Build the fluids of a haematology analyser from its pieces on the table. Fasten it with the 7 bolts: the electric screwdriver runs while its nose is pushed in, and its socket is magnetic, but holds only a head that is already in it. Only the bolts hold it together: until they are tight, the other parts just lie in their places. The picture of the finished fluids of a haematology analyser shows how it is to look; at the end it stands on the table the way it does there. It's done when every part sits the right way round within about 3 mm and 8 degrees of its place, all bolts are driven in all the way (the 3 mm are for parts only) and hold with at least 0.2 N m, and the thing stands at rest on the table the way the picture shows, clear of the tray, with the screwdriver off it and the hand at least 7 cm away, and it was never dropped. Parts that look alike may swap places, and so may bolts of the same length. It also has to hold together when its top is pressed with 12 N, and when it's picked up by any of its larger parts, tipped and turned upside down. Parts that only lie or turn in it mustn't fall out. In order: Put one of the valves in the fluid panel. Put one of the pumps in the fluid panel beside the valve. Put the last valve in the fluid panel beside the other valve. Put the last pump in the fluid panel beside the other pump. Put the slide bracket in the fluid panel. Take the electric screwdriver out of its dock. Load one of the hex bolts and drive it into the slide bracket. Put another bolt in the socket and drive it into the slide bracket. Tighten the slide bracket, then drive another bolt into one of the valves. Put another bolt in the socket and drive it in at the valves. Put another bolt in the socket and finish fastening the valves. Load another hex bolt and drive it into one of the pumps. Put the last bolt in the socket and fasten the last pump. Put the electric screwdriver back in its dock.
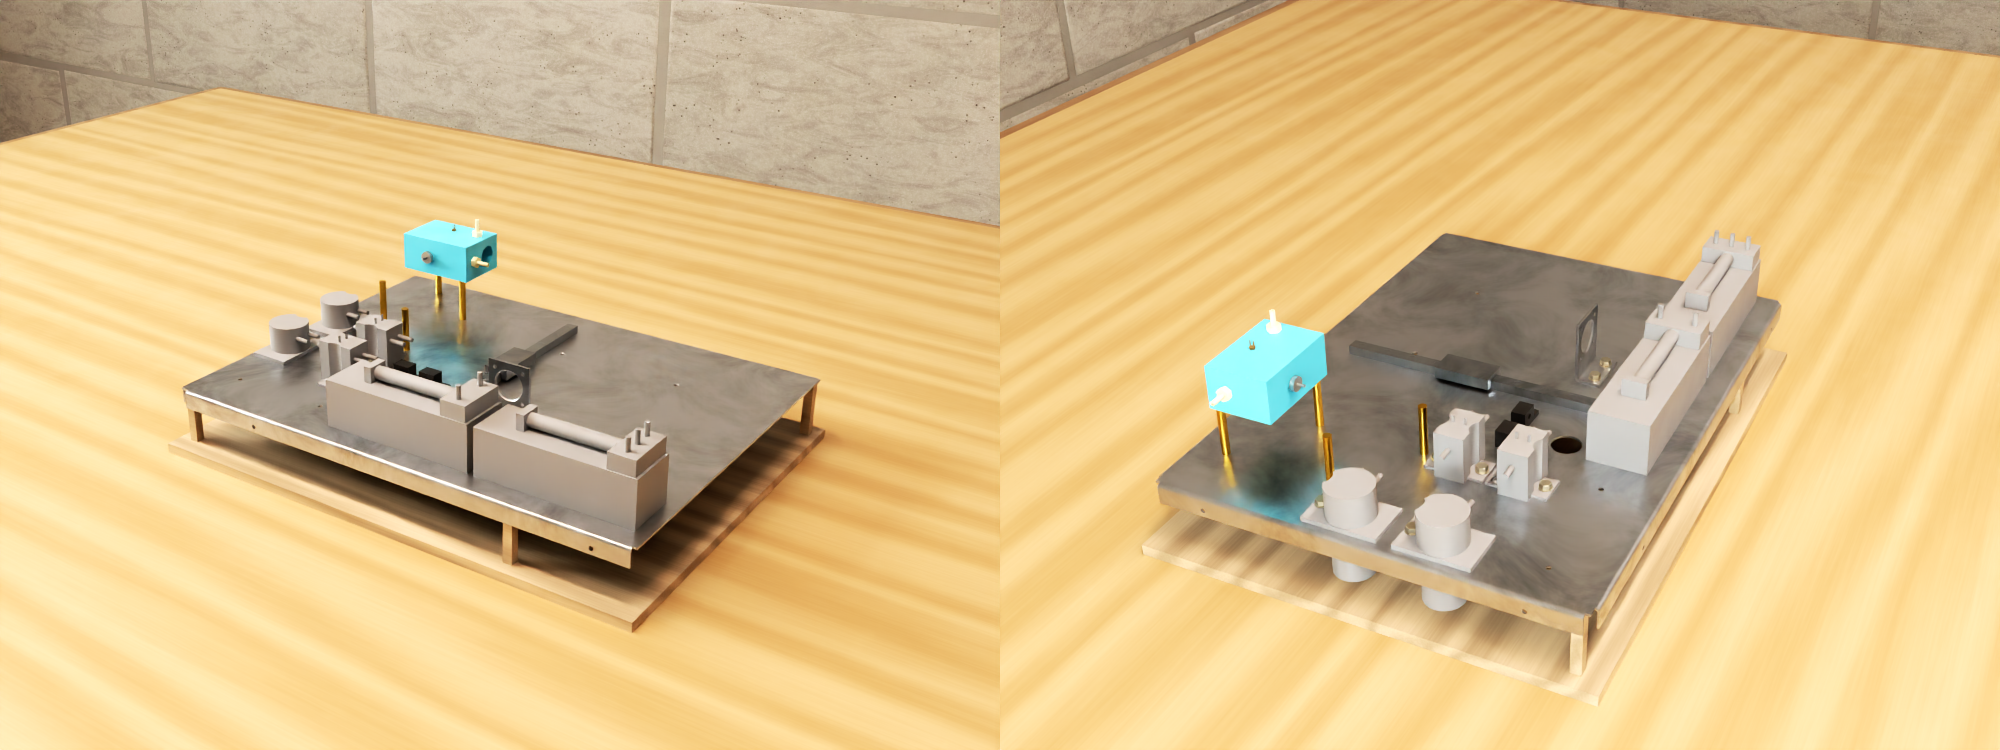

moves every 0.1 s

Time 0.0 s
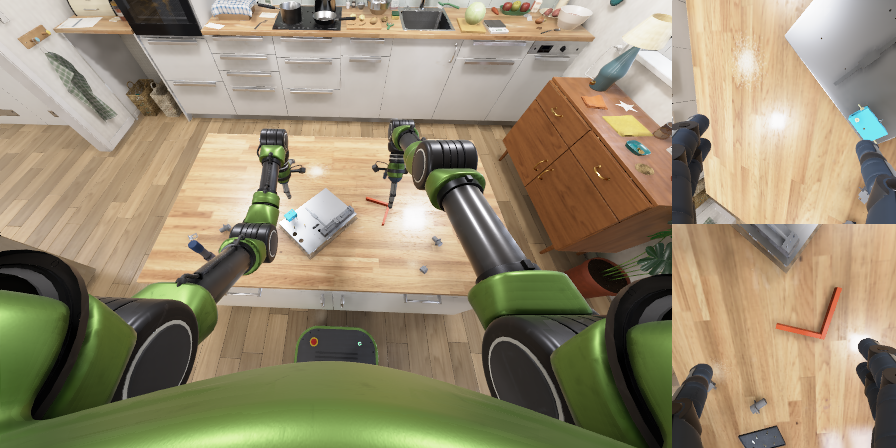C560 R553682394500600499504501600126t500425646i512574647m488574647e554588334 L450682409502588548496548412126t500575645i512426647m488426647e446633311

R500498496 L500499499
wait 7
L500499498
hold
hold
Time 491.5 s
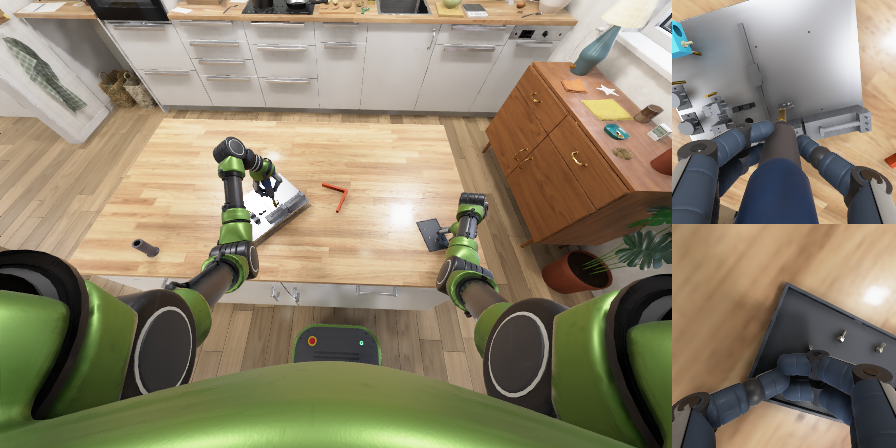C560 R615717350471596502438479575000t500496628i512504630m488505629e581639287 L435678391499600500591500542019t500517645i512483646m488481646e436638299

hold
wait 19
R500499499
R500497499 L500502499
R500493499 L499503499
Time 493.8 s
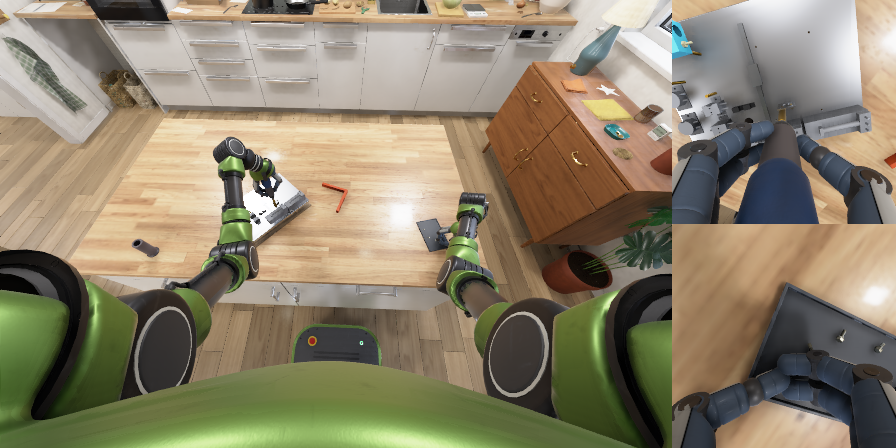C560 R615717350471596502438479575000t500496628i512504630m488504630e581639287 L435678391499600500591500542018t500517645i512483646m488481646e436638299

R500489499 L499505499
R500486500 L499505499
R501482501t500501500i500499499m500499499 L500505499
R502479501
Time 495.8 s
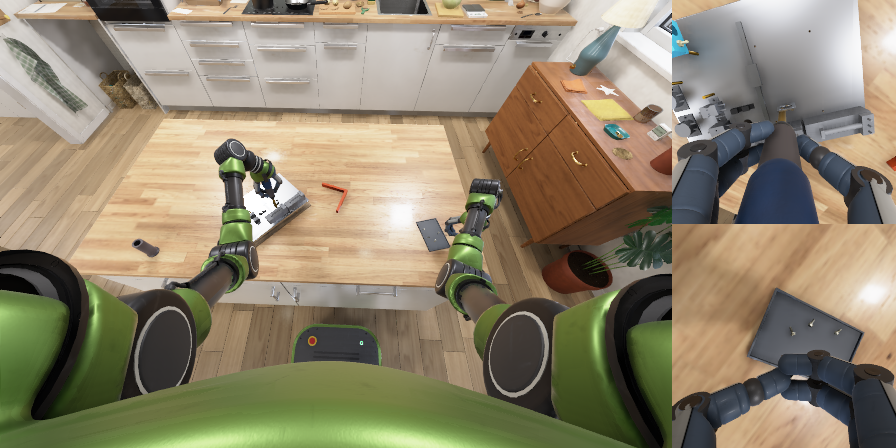C560 R617703355473596505436478574000t500496628i512504630m488503630e580643289 L435682394499600500591500542018t500517645i512483645m488481646e435640303

hold
L499508498
L499509499
hold
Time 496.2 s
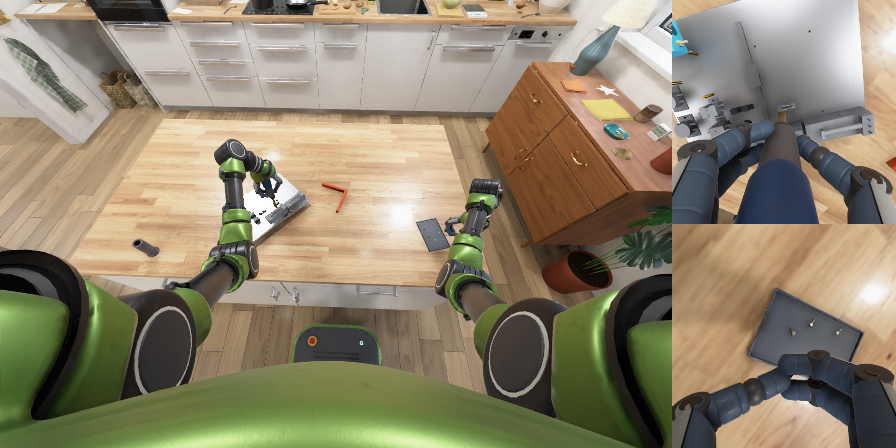C560 R617703355473596505436478574000t500496628i512504630m488503630e580643289 L435682394499600500591500542018t500517645i512483645m488481646e435641303

L499509498
L499509498t500472486
L500510498
Lt500470483i500522491m500525490
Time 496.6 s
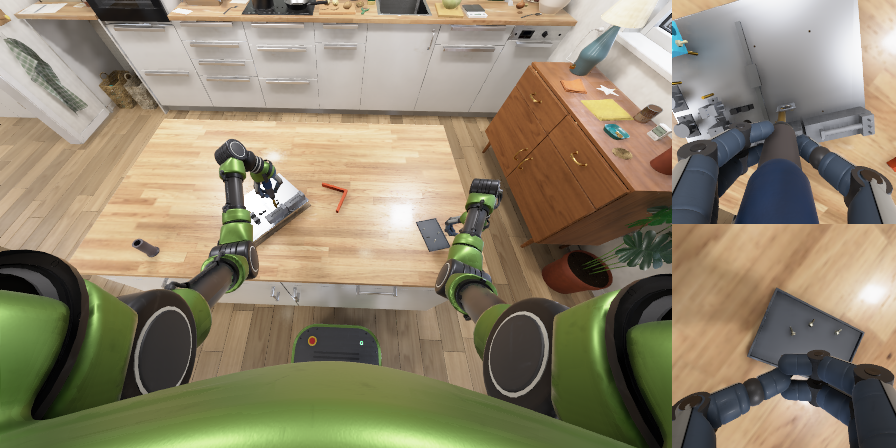C560 R617703355473596505436478574000t500496628i512504630m488503630e580643289 L435683394499600500591500542018t500517645i512483645m488480646e435640303

Lt500470484
hold
Lt500471484
hold
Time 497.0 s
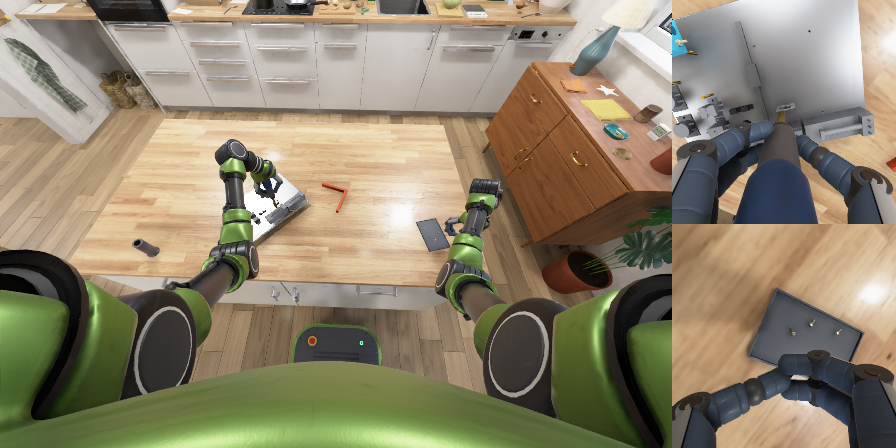C560 R617703355473596505436478574000t500496628i512504630m488503630e580643289 L435683394499600501591500542018t500517644i512482645m488480646e435641303

hold
L499506498
L498499498
L499494498
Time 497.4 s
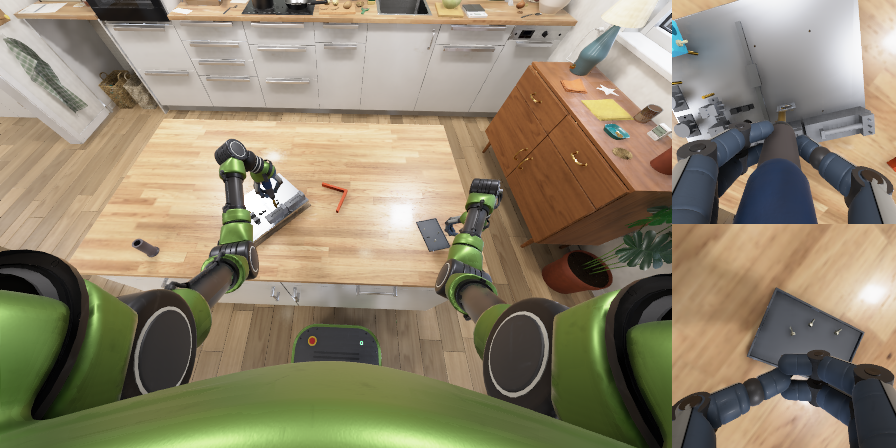C560 R617703355473596505436478574000t500496628i512504630m488503630e580643289 L435682394499600500591501542018t500517644i512482645m488480646e435641303

L499489498
L500489498
L500488498
hold
